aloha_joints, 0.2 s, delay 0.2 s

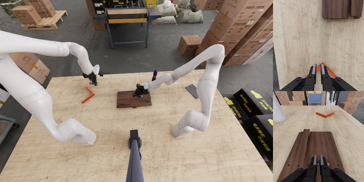R joints -29 71 -58 127 7 -3 83, 385 -25 62, 0 80 -59, 100 0 0, 6. L joints -34 37 -56 106 36 57 52, 470 304 151, 0 0 -100, -100 0 0, 11. Camera -89 -5 814, 56 -4 -83, -7 -100 0
[-0.587, 0.644, -0.981, 1.846, 0.631, 0.999, 0.905, 0.13, -0.503, 1.238, -1.009, 2.221, 0.129, -0.054, 1.455, 0.07]

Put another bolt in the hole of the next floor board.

[-0.587, 0.644, -0.981, 1.845, 0.631, 1.000, 0.906, 0.13, -0.501, 1.246, -1.001, 2.223, 0.135, -0.064, 1.458, 0.00]
